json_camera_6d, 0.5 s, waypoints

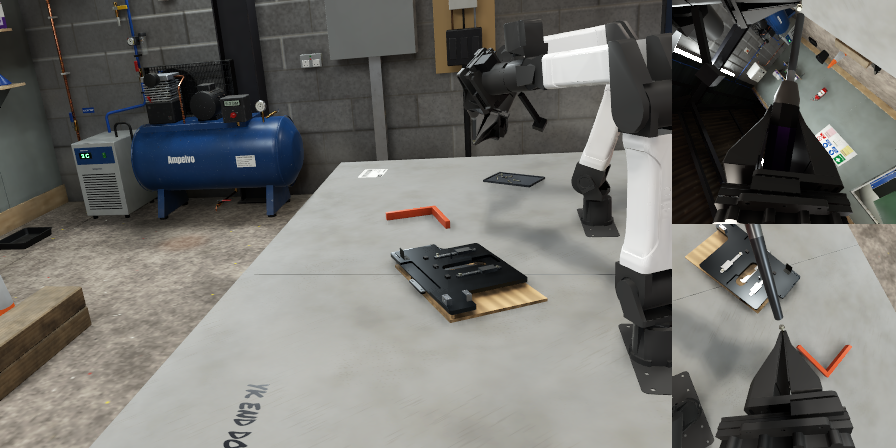R 314 -189 1454, -44 87 -20, -86 -35 38, 2. L 280 -250 1328, -50 -8 86, -63 72 -29, 30. Camera 540, -10 -94 -32
{"right": {"position": [0.314, -0.189, 1.454], "rotation": [-0.260, -0.339, -0.904, -0.857, -0.350, 0.378], "gripper": 0.002}, "left": {"position": [0.280, -0.250, 1.328], "rotation": [0.601, 0.686, 0.410, -0.627, 0.723, -0.290], "gripper": 0.030}}

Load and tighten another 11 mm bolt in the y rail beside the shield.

{"right": {"position": [0.314, -0.188, 1.454], "rotation": [-0.260, -0.339, -0.904, -0.857, -0.350, 0.378], "gripper": 0.000}, "left": {"position": [0.281, -0.250, 1.332], "rotation": [0.600, 0.685, 0.413, -0.628, 0.723, -0.287], "gripper": 0.020}}
